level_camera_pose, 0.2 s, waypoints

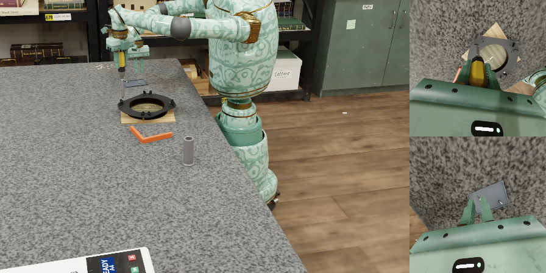R -294 896 2349, 8 99 -10, -97 6 -22, 15. L -329 744 2016, 0 100 0, 72 0 69, 29. Base. Camera 975, 2 47 88, 100 -4 0
R426724837508599490403506478015 L418686754500600500572500569029 B500500500

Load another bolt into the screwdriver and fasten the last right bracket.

R426725838504600494412501452015 L418686754500600500572500569019
